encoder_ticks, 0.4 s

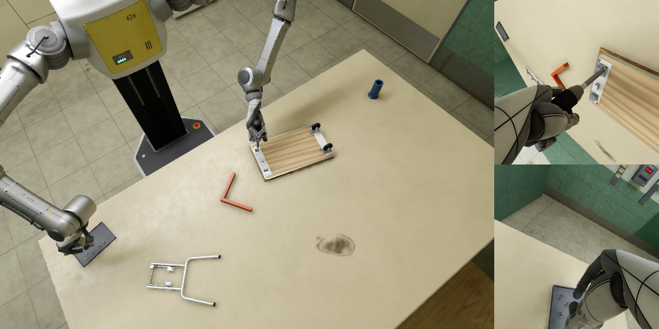R joints 66 72 -93 85 -116 79 -41, 560 -515 825, 8 3 -100, -18 -98 -4, 0, tips 18 39 122, 19 62 124, 7 47 80, -11 44 71. L joints 77 72 -125 118 -35 -39 29, 609 275 908, 91 25 -32, -7 87 49, 0, tips 25 -81 121, 25 -83 101, 6 -55 88, -12 -42 79. Torso joints 741. Base. Camera 1122 -135 1894, -41 23 -88, 57 82 -5
2804,2868,987,3017,727,2943,1582,0,18,39,122,19,62,124,7,47,80,-11,44,71,2926,2869,623,3391,1654,1601,2375,0,25,-81,121,25,-83,101,6,-55,88,-12,-42,79,741,0,0,2048

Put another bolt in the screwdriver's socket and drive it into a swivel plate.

2793,2859,986,3008,718,2932,1588,0,18,40,122,19,62,124,7,48,80,-11,44,71,2927,2869,623,3392,1656,1602,2376,0,29,-95,110,25,-78,99,6,-54,84,-12,-44,74,742,0,0,2048
